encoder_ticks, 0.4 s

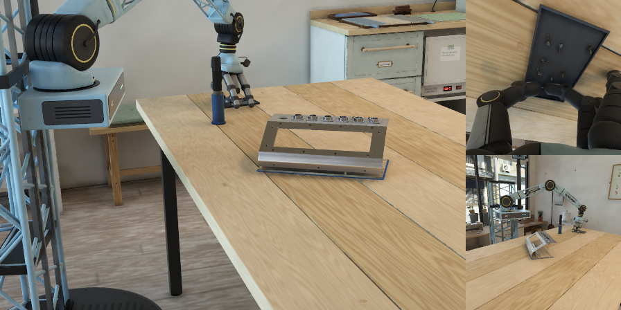R joints -60 64 -1 62 3 60 116, 467 727 11, -9 -8 -99, 53 -85 2, 7, tips 0 -17 157, 30 118 162, 0 13 160, -30 116 164. Torso joints 465. Camera 408 -1680 579, 3 95 -31, 100 -4 -3
1361,2776,2040,2757,2087,2732,3369,7,0,-17,157,30,118,162,0,13,160,-30,116,164,465

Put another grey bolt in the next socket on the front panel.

1349,2729,2033,2824,2082,2685,3374,8,0,-17,157,30,123,158,0,14,160,-30,123,158,465
